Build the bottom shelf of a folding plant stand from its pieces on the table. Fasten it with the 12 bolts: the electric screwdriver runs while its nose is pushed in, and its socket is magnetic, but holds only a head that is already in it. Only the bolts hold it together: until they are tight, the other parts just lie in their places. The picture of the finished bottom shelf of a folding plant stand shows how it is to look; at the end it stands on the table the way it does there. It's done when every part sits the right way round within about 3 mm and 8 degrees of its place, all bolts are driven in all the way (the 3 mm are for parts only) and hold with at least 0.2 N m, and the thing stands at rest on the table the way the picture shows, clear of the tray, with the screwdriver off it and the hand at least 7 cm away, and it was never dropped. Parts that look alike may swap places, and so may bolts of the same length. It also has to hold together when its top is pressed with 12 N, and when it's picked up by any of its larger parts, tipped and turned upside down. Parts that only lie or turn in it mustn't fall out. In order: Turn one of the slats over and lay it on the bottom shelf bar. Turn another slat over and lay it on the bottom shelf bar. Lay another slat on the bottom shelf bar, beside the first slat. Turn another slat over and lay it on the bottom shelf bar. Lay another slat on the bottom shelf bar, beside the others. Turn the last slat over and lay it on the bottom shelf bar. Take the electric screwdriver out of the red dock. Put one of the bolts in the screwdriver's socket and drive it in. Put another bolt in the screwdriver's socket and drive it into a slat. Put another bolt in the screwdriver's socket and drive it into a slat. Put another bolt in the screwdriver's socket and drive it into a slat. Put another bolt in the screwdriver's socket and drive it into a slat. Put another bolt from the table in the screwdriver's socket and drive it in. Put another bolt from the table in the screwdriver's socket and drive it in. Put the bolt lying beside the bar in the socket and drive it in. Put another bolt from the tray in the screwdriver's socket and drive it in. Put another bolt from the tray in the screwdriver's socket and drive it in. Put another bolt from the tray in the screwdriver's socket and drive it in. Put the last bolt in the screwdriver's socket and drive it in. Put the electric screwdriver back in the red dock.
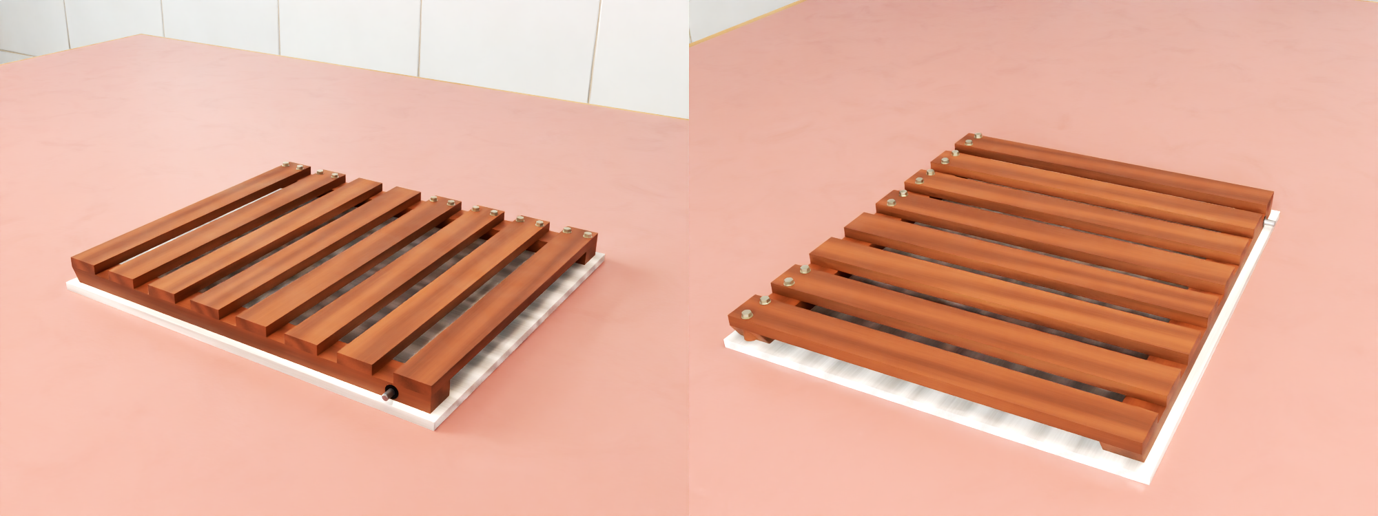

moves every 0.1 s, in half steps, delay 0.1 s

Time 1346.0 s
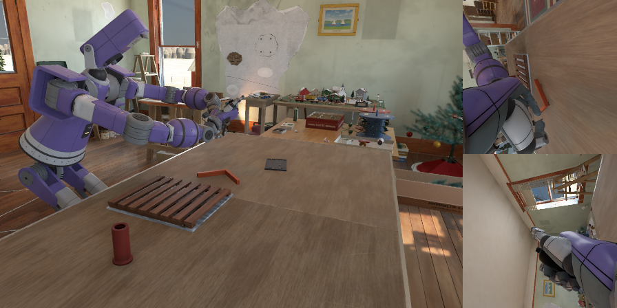C516 R498544611501430571599509507000t566595579i521534577m505529564r489528560e417565531 L490592618568558455565481574003t517466607i518440608m506457573r490460564e415554697

R505470482 L489494507
R508454471 L483486511
R503456456496502500500e497470456 L477482514
R485480439490506497500 L477478514
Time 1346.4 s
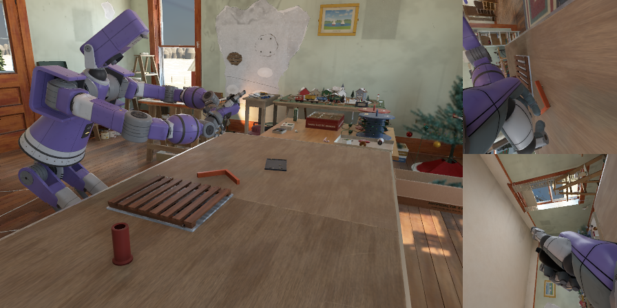C516 R499537606501430571599509507000t566595579i521534577m505529564r489528560e417562528 L488590620568558455565481574003t517466607i518440608m506456574r490460566e413554699

R468508419484508495500 L487474511
R459524411483508493500 L504468498
R457528410481510492500e451496408 L517466489
R455528410481510492500 L521468486
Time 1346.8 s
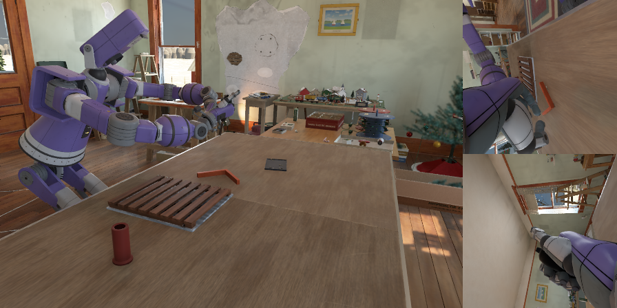C516 R493540590504438578600506500000t566595579i521534577m505529564r489528560e411561511 L486584621568558455565481574003t517466607i518440608m506456574r490460566e411551701

R451526410483508493500 L521472488e521486484
R453526412483508493500 L513482491
R455526410481508492500 L508490495
R457526412481508492500
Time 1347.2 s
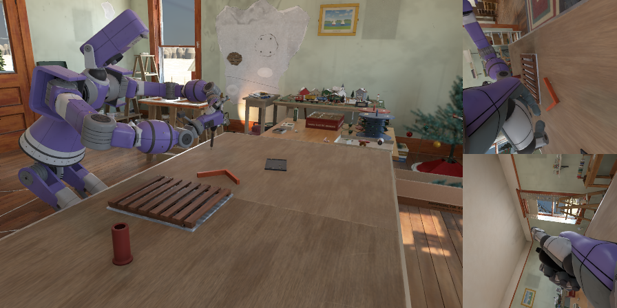C516 R483546571508449586600501491000t566595579i521534577m505529564r489528560e398559493 L490579618568558455565481573003t517466607i518440608m506456574r490460566e415549698

R455526412483508493500e436478445
R455530412483508493500
R456532414483508493500
R462532423485508493500
